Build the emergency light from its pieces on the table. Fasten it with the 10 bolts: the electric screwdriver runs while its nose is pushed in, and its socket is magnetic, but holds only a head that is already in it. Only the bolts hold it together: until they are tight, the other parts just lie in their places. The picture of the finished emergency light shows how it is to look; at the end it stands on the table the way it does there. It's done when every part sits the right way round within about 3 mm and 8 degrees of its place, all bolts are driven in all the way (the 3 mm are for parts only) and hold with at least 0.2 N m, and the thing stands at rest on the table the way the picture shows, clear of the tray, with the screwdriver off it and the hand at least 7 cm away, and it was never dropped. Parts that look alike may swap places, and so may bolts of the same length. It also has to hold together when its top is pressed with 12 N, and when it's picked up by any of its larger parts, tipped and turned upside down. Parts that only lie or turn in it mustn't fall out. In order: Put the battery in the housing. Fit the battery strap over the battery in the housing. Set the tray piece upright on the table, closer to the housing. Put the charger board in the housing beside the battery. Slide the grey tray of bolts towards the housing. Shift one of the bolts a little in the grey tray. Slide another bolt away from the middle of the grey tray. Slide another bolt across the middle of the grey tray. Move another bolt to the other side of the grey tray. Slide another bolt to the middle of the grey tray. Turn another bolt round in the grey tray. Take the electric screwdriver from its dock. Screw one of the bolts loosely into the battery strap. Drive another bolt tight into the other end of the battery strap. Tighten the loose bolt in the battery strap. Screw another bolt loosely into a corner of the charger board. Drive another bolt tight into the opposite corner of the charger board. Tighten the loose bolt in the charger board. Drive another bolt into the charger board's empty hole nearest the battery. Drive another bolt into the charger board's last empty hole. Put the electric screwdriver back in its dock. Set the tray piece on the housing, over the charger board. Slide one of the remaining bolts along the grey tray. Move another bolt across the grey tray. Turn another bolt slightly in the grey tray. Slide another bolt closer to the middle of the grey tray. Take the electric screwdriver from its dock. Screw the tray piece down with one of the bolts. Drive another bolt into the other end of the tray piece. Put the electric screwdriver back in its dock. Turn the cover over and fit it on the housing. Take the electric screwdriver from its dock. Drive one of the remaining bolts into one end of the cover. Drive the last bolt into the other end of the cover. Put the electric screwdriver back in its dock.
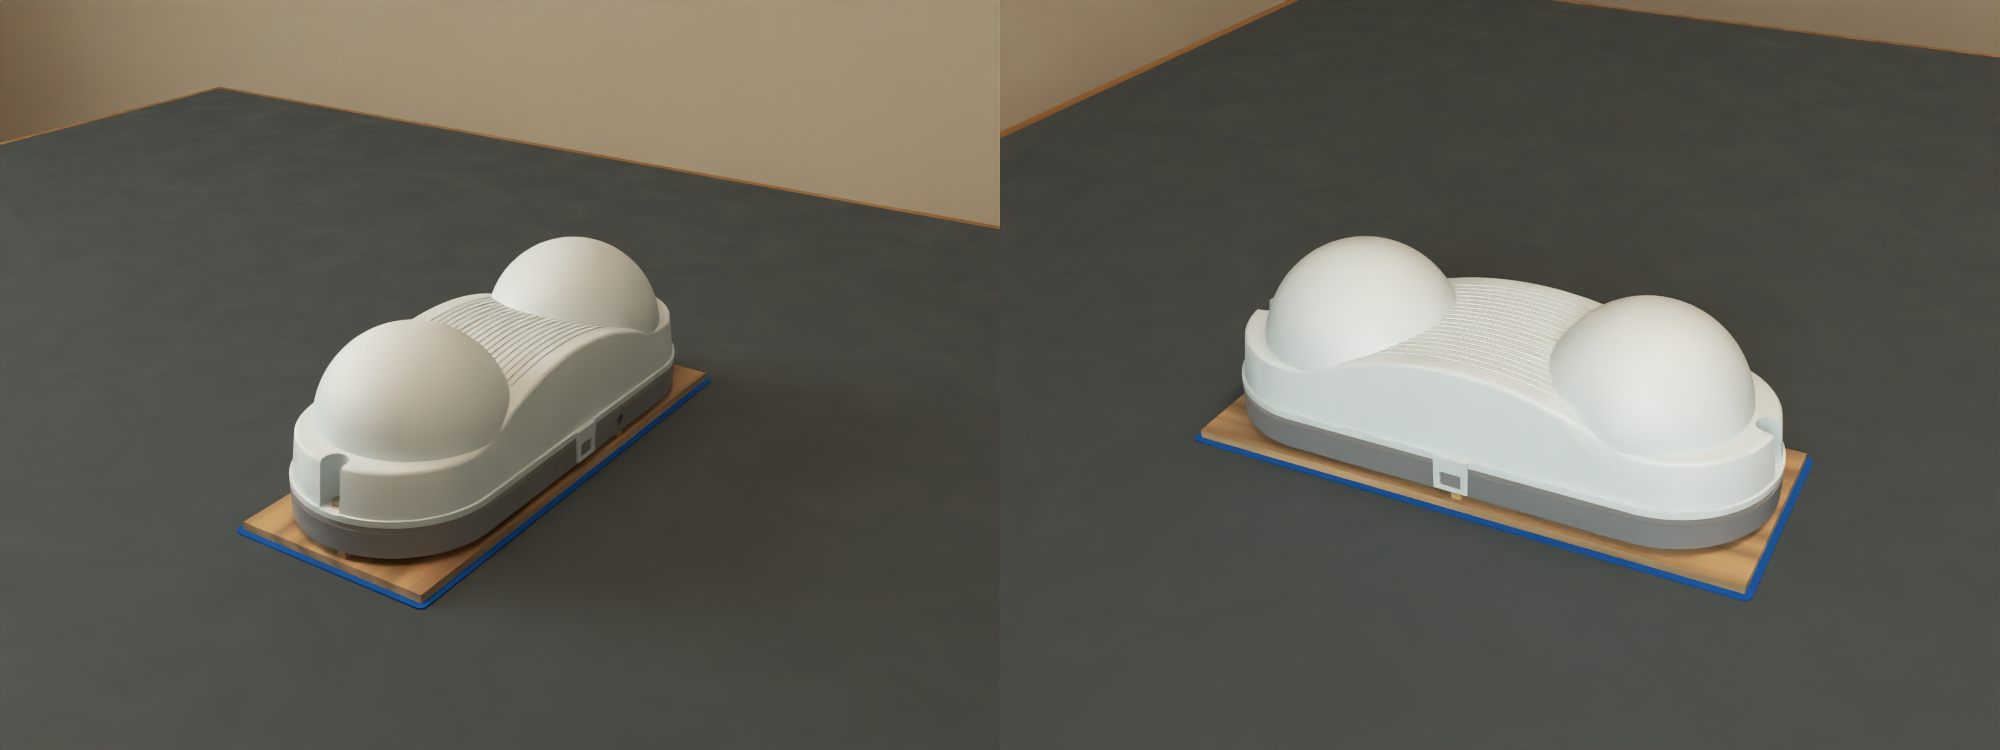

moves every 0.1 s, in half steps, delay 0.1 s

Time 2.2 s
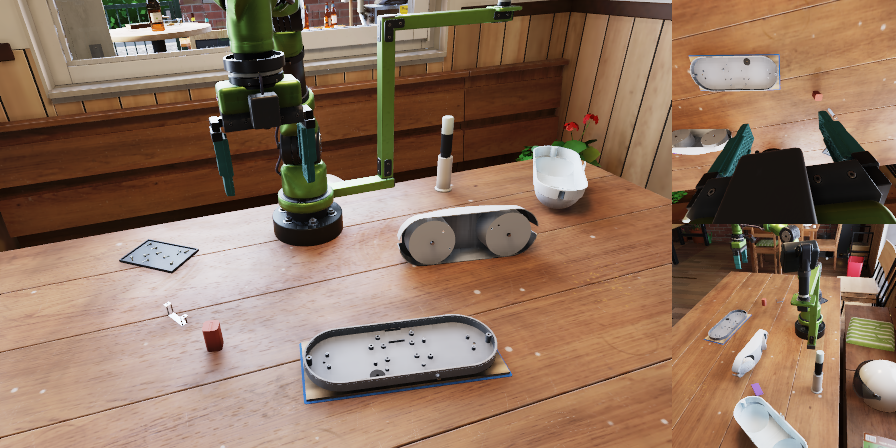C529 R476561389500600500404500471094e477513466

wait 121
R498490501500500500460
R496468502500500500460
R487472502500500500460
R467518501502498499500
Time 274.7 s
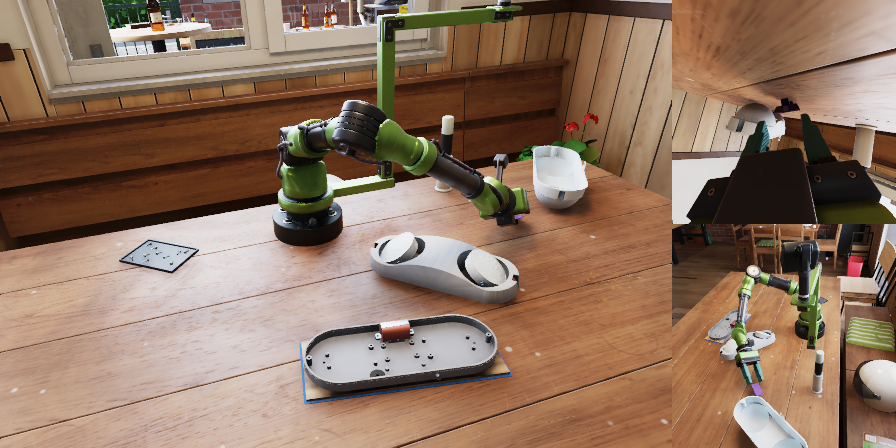C529 R599628490552552568414536537047e507557431

Re521462530
Re523462533
Re526462539
Re520472530
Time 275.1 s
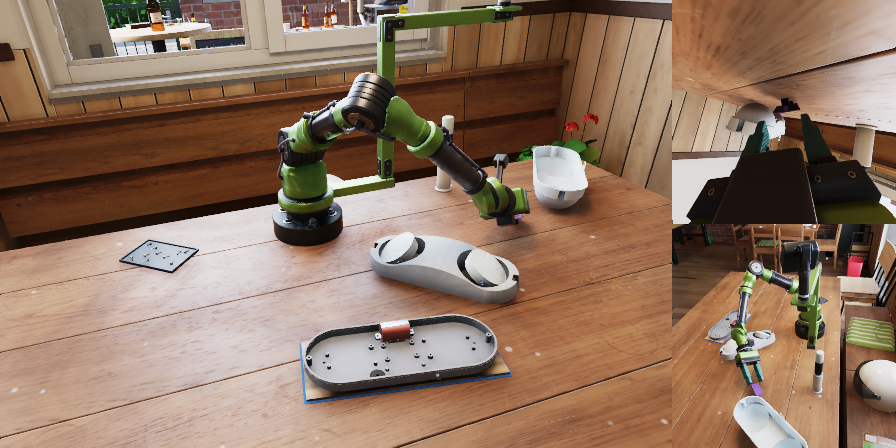C529 R599628490552552568415536537047e512548438

hold
hold
hold
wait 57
R500504500502500499500
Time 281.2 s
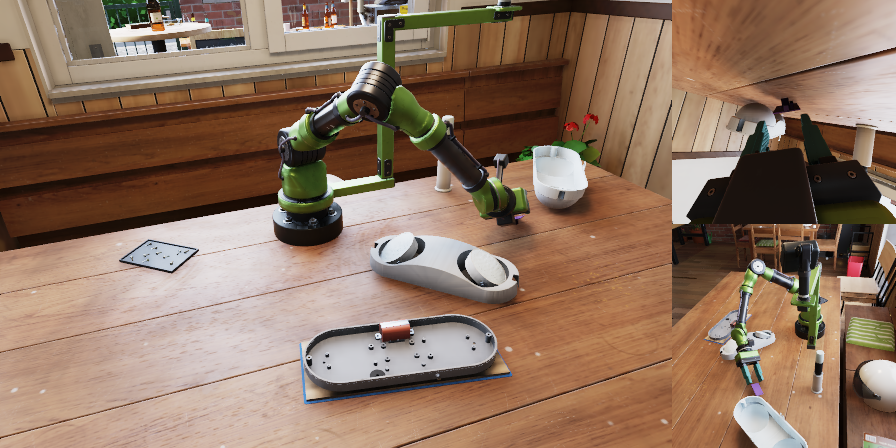C529 R599628490552552568415536537047e514545442

R499510498
R498514496504500500500
R498518496505500502500
R499514498
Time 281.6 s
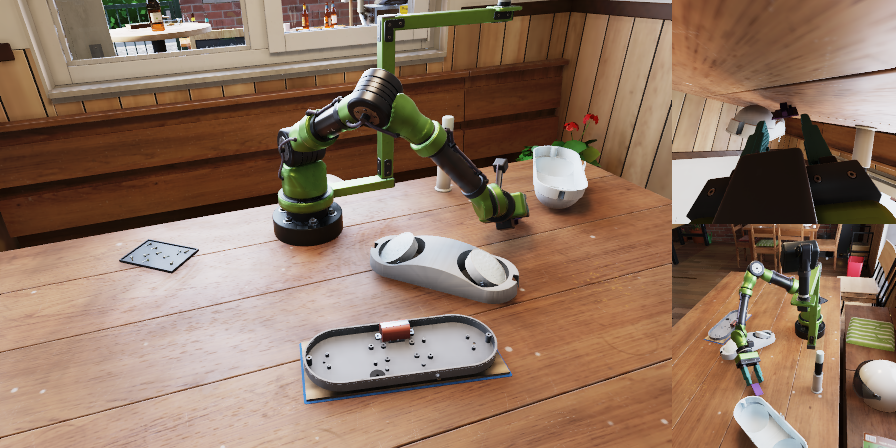C529 R599631490552550570415535538047e514547440

R498506501
hold
hold
R500500500500500500497
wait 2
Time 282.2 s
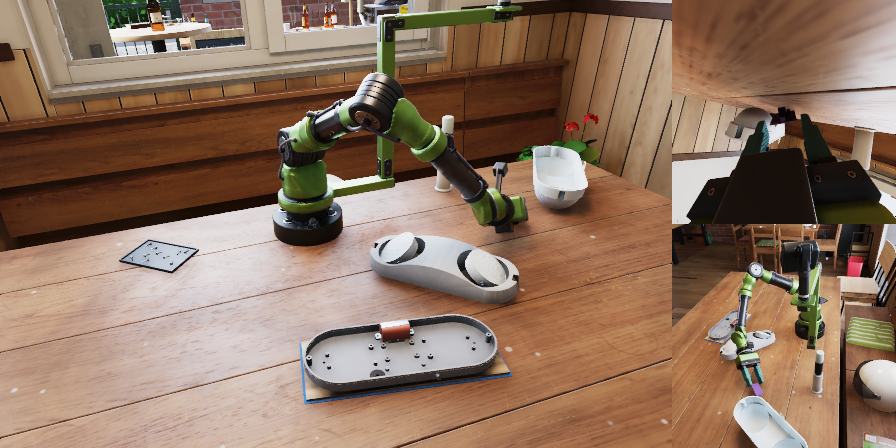C529 R599632490551550570414534539047e515549439

hold
R501500497500500500497
hold
R500500500500500500497
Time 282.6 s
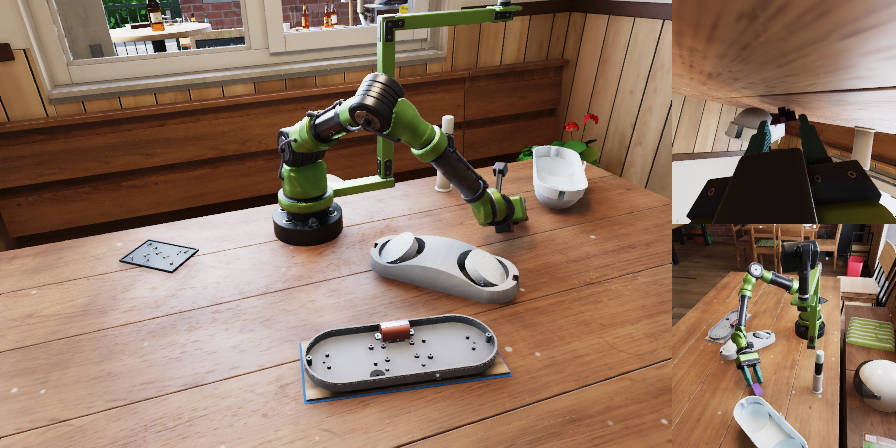C529 R599632489551549570414535539041e515549439

hold
R500500500500500500497
R500500500
R500502500500500500497
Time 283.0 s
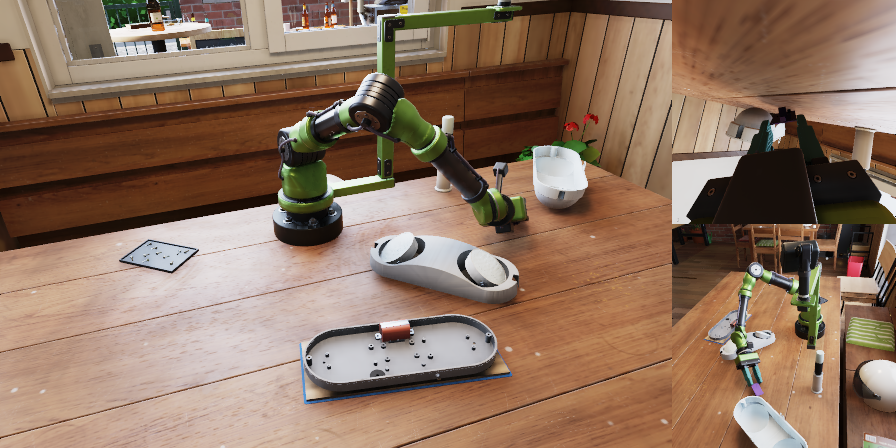C529 R599632489551549570414535539036e515549439

hold
hold
hold
hold
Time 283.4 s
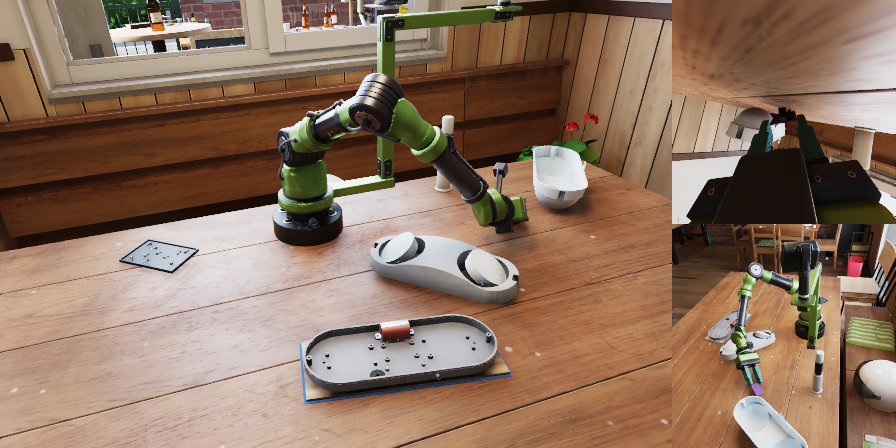C529 R599632489552549570414535539036e515549439

hold
hold
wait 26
R498490501
R498470501
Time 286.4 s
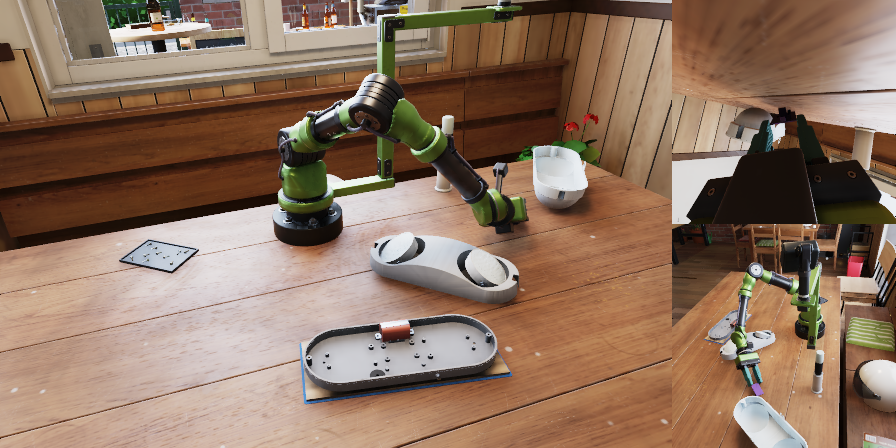C529 R599632489552549570414535539036e515549439

R498450492497498499500
R495432480490494498500
R491422469478490495500
R488422453463482494500
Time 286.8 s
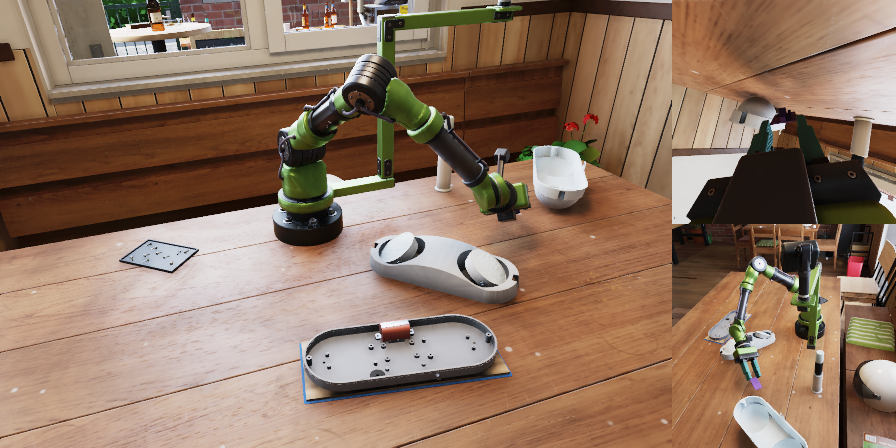C529 R598624488551551570414536537036e511540444

R480428441454476494500
R469434433453472494500
R457446427451470495500
R445462425451466495500
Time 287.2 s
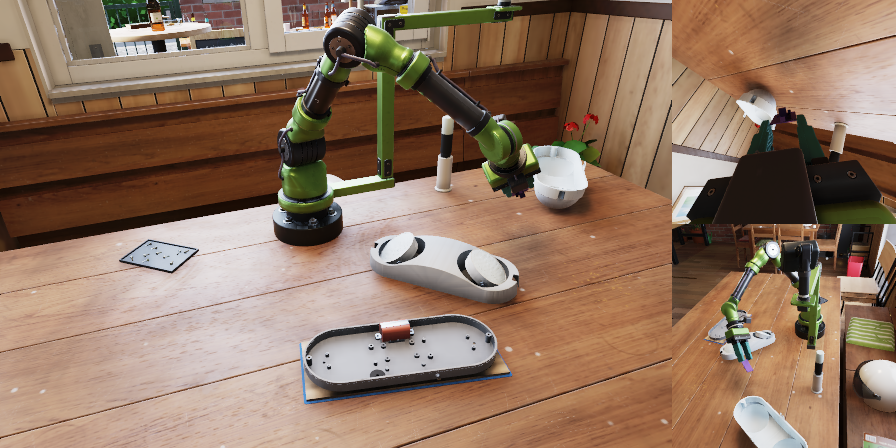C529 R593606475543570557413548507036e504524457

R436476425454464496500
R429488428455462495500
R423496431459458494500
R421500434461456493500
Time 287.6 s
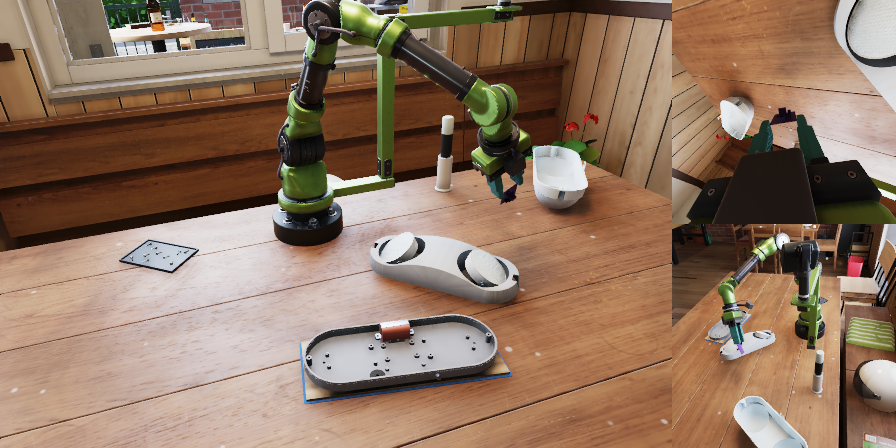C529 R580599459534586539418547467036e496517465

R421502434462454492500
R421502434464452491500
R419502435468452489500
R418506438470450488500
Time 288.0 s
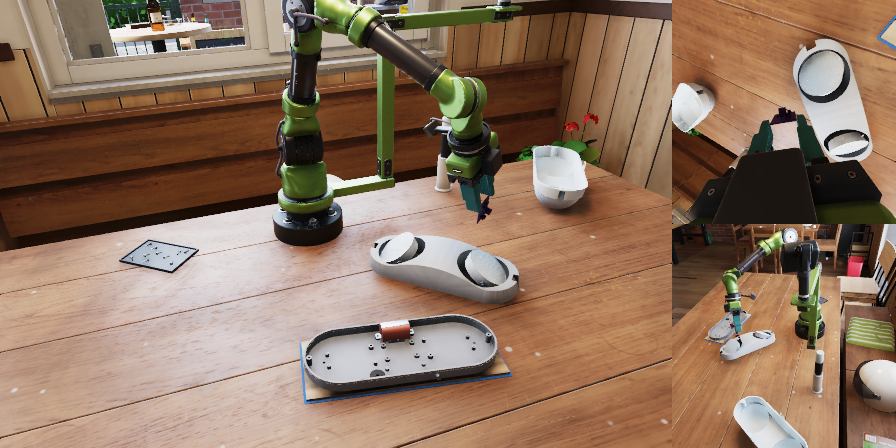C529 R562599444529592524439538430036e487513470

R418512443473450487500
R418518447476450483500
R418524451477450480500
R416532457479452479500
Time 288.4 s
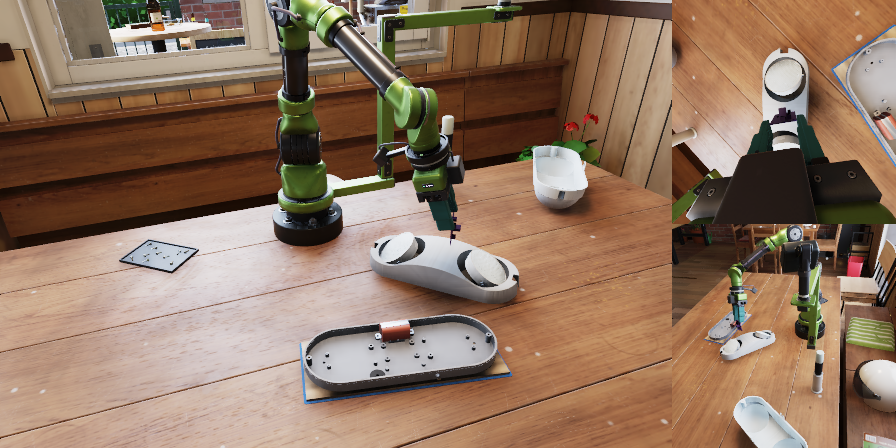C529 R544601431533593516474525407036e480511473

R420540464480454477500
R423546471480454474500
R429552477484460477500
R440554483487470482500e439530454
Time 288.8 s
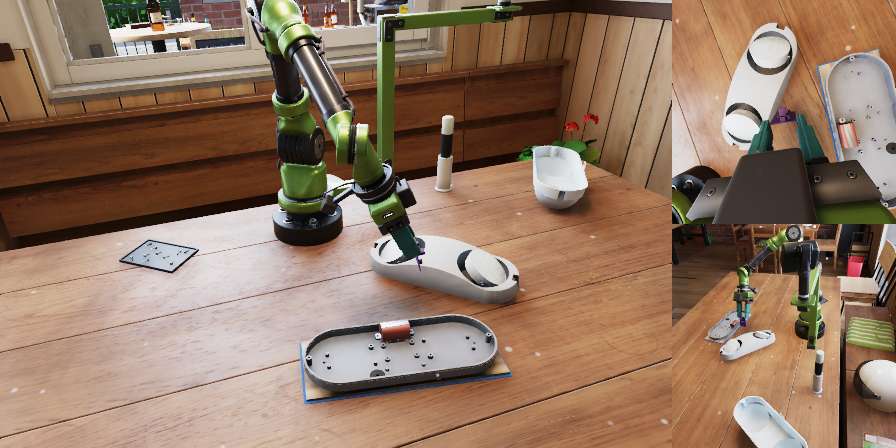C529 R526610423544588516512511401036e471513469

R458554487491480487500
R474552493495490494500
R487548495496496497500
R495538498
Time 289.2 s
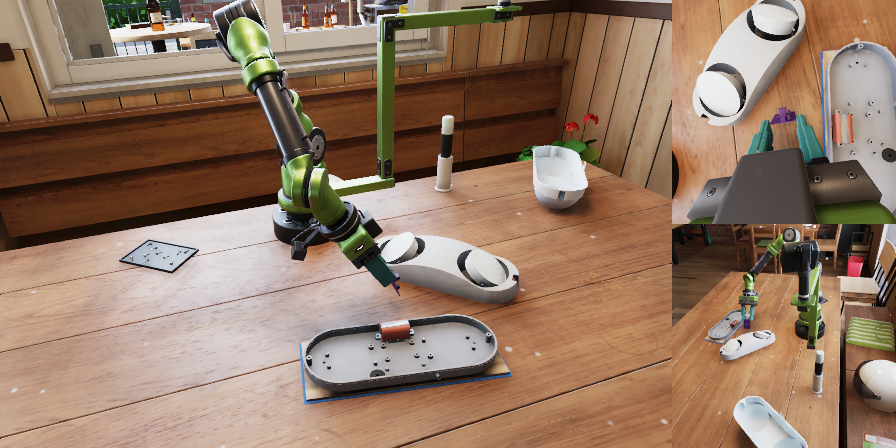C529 R516622420551584518529502404036e459520459

R498526501
R500512500
hold
hold
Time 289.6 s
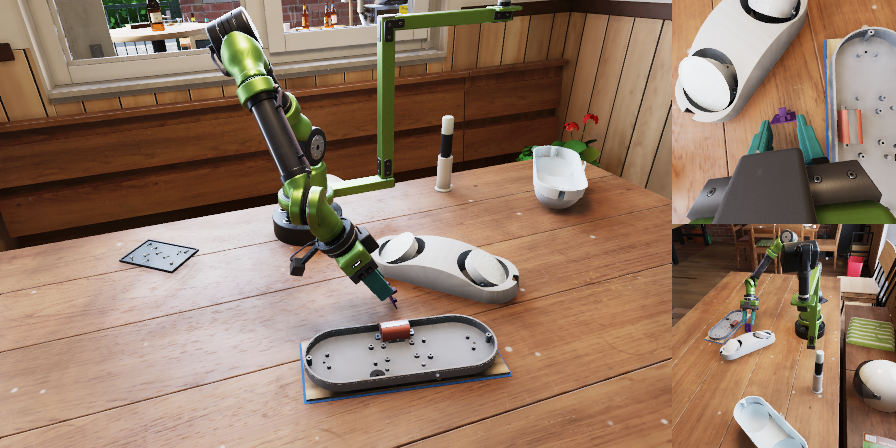C529 R516628420552584517530501404036e458523455

hold
R500500500
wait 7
R500502500
R500504500
R496506500
R489508496
